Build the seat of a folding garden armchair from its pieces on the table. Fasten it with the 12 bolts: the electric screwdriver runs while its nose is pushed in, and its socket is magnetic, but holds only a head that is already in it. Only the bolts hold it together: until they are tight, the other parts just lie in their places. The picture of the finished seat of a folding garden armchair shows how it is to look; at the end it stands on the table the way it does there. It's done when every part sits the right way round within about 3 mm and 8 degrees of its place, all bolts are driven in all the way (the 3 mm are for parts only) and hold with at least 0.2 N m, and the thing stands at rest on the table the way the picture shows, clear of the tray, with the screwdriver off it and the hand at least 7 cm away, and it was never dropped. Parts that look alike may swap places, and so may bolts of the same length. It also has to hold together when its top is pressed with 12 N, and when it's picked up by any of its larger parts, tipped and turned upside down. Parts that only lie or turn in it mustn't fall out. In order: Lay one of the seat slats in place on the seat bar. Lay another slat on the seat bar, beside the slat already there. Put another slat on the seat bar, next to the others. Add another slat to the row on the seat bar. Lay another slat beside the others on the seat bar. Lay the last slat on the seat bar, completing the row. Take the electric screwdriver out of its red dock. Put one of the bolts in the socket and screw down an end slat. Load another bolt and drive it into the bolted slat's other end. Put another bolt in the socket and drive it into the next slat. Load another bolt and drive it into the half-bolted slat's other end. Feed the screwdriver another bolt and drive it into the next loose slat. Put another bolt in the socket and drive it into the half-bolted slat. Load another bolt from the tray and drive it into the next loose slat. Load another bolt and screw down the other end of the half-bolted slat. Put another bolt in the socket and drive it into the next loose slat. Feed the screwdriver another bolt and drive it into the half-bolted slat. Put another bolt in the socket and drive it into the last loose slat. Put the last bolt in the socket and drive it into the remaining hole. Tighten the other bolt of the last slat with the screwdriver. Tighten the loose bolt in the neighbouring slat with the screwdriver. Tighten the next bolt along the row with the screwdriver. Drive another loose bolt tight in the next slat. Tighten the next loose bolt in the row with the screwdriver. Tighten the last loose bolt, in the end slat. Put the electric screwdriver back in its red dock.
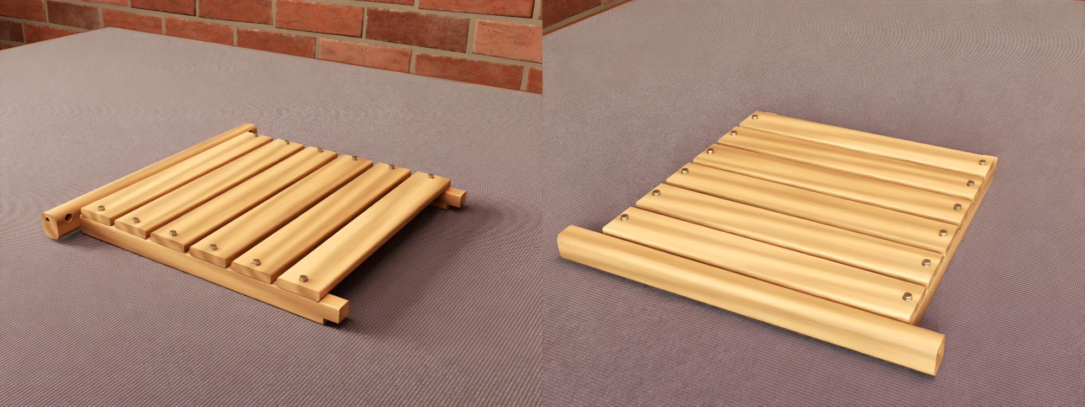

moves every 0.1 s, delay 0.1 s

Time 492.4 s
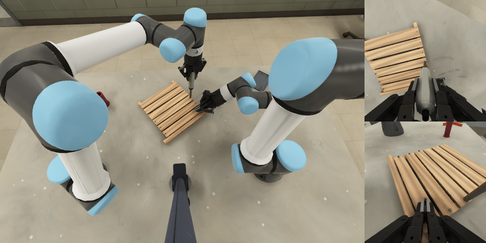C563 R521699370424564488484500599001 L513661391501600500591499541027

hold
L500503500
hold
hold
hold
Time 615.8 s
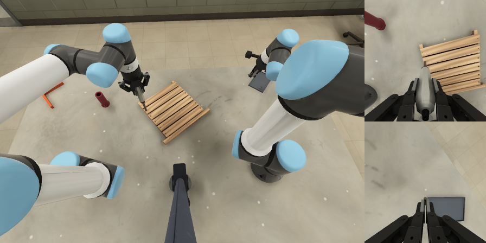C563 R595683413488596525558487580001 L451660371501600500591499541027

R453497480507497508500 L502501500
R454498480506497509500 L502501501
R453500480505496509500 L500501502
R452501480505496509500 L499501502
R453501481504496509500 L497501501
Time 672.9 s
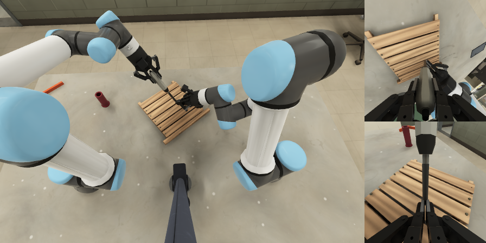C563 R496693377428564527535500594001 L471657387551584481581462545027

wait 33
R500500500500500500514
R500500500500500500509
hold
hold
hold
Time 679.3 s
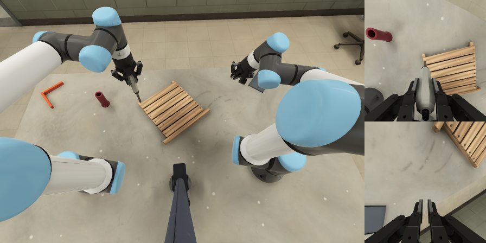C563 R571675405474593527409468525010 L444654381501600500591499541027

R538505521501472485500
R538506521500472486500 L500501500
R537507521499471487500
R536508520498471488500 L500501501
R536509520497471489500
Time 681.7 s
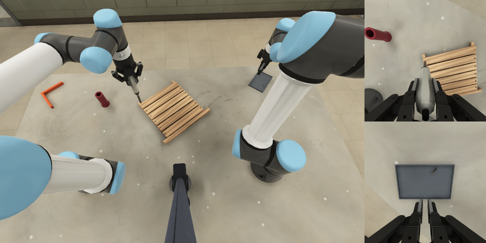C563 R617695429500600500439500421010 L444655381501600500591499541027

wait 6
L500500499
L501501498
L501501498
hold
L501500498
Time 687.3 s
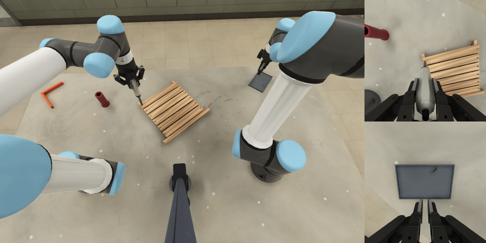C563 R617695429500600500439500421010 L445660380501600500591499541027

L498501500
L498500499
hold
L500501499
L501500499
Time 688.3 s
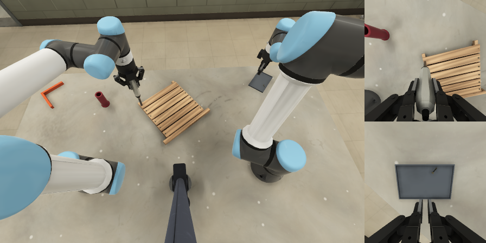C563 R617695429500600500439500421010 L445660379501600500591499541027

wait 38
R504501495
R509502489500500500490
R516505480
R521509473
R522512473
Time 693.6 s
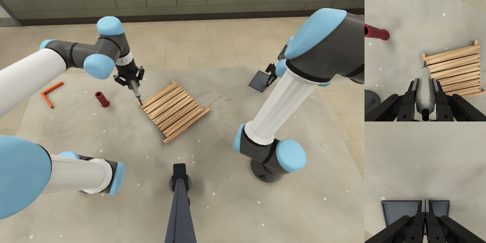C563 R630705413500600500439500421000 L445660379501600500591499541027

R498500502
R497500503
R497500502
R497501502
R496501502
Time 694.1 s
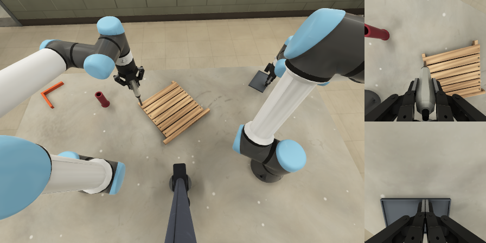C563 R628705414500600500439500421000 L445660379501600500591499541027

R496500502
R497500502
R500500500 L500499500
hold
hold
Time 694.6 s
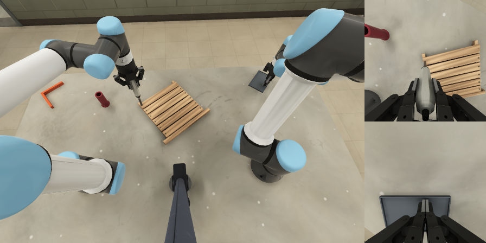C563 R627705415500600500439500421000 L445660379501600500591499541027

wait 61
R500499500
R500498500
R500496500
R501494499
R501491499
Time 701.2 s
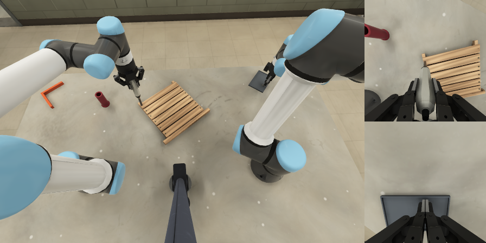C563 R627704415500600500439500421000 L445660379501600500591499541027

R501488500
R500486500500501500500
R500487500500504500500
R500490500500509500500
R500495500500516500500
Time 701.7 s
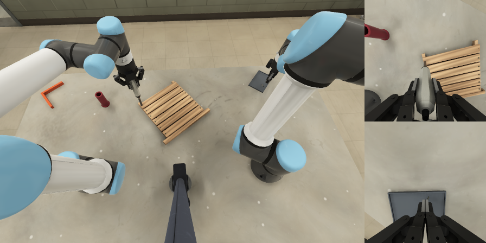C563 R628698415500600501436500424000 L445660379501600500591499541027

R500498500500523500500
R499499500499528500500
R499499500499531500500
R499500500500532500500
R499500500500531500500
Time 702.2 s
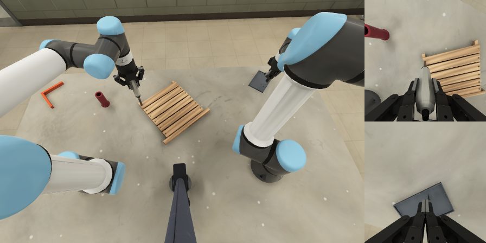C563 R627697415500600500407500463000 L445660379501600500591499541027

R500500500500531500500
R500500500500532500514
R499500501500532500510
R499500501500532499500
R499500500500532499500
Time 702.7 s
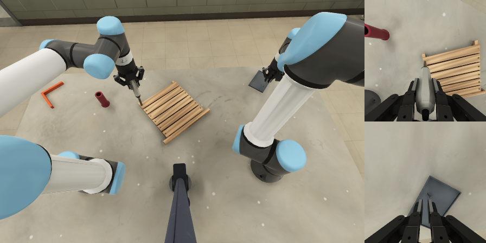C563 R627697415500600500403500523009 L445660379501600500591499541027

R499500500500532500500
R499500500500532500500
R500500500500532500500
R500500500500531500500
R499500500500531500500
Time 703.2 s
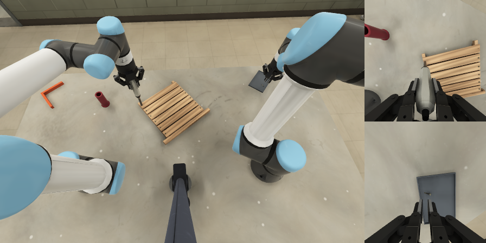C563 R627697415500600500433500574010 L445660379501600500591499541027

R499500500500532500500
R499499500500532500500
R500499500500532500500
R500500500500532499500
R499500500500532499500
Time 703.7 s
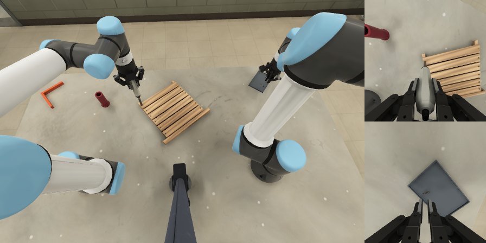C563 R626697415500600500487500599010 L445660379501600500591499541027

R499500501500532500500
R500500501501532500500
R500500500500532500500
R499500500500532500500
R499500500500531500500
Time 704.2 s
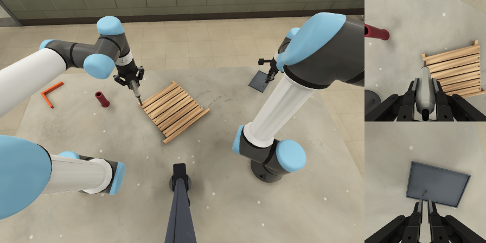C563 R626697415500600500541500591010 L445660379501600500591499541027

R499500500500530500500
R499500500500527500500
R499502500500520500500
R500504500500513499500
R500506500500507499500
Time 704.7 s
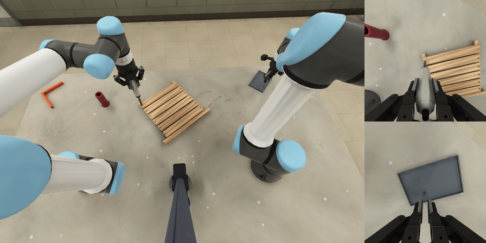C563 R625697415500600500581500559010 L445660379501600500591499541027

R500506500
R500505500
R500503500
hold
hold
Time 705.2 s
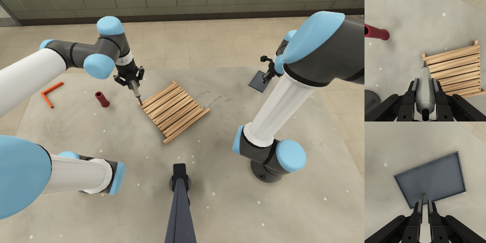C563 R625700415501600500584500554010 L445660379501600500591499541027

R500500500
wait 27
R500501500500500500497
R500503498
R501506497500501501500
R501508496
R501508496500501500500
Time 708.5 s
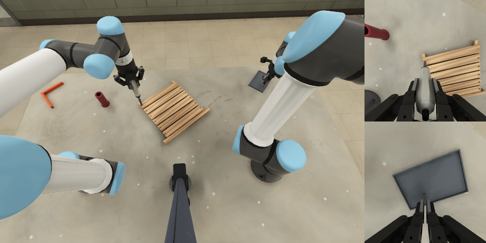C563 R626701414500600500585500553004 L445660379501600500591499541027

R501506497
R501505498500501500500
R500504499
R500503500
R500502500
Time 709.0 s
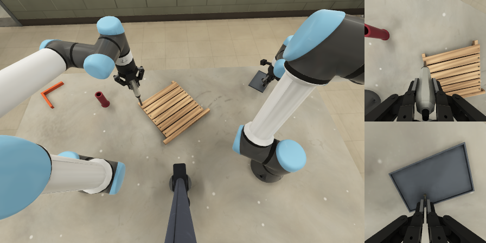C563 R626704413500600500586500552004 L445660379501600500591499541027

R500502500
R499502501
R499501502
R499500502
R499500502
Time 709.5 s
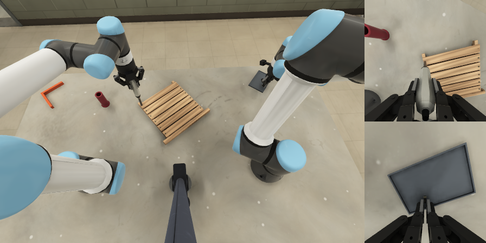C563 R626705414500600500585500552004 L445660379501600500591499541027

R498500503
R498500503
R498500502
R499500502
R499499502
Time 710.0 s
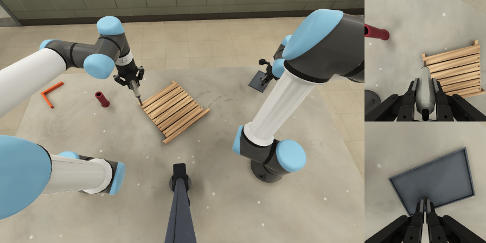C563 R625705415500600500585500552003 L445660379501600500591499541027

R499498501
R500496500
R501494499500500500506
R500493499
R500492499
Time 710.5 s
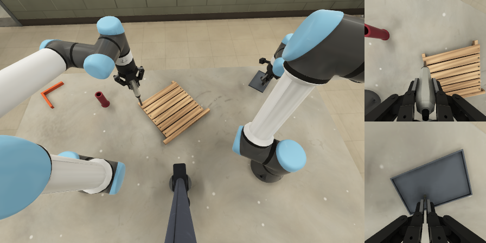C563 R625703415500600500586500552010 L445660379501600500591499541027

R500491500
R500492501
R500495500
hold
hold
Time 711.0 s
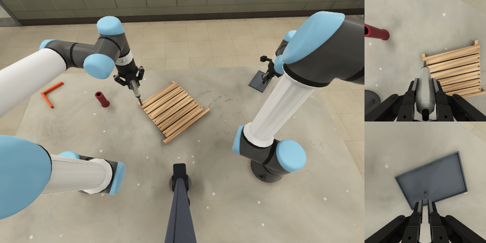C563 R625700415500600500586500552010 L445660379501600500591499541027

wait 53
R500501500
R500505500500502500500
R500509499500503500500
R500510499500504500500
R500509499
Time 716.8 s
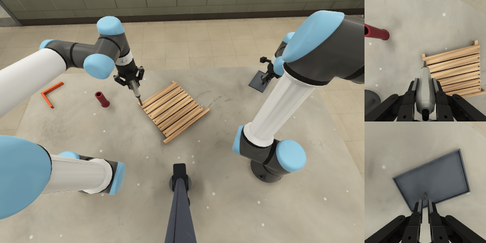C563 R625702415500600500587500550010 L445660379501600500591499541027

R499507500500502500500
R499504500
R500502500
R501502500
R501502500
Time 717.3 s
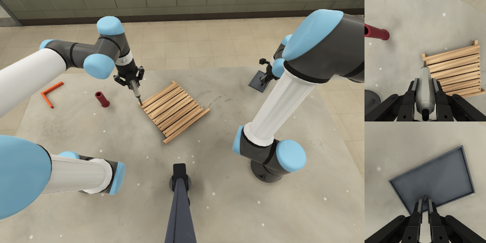C563 R625705415500600500588500547010 L445660379501600500591499541027

R500502500
R500502500
R500502500
hold
hold
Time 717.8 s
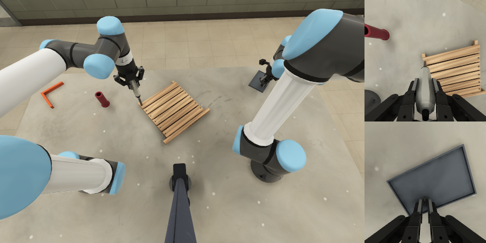C563 R625706415500600500588500547010 L445660379501600500591499541027

R500500500500500500503
R500500500500500500503
R500500500500500500497
hold
hold
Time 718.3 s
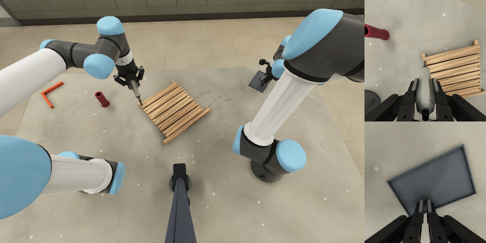C563 R625706415500600500588500547006 L445660379501600500591499541027

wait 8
R499500501
R499500502
R499500502
R499501501
R499501501
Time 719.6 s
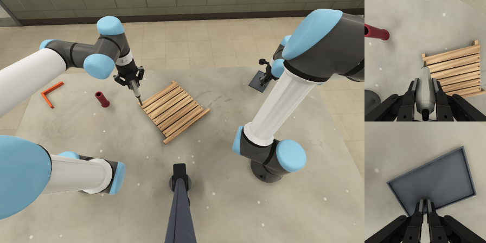C563 R624706415500600500588500547006 L445660379501600500591499541027

hold
R500501500
hold
hold
R500501500
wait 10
R500500500
hold
R500500500500500500495
hold
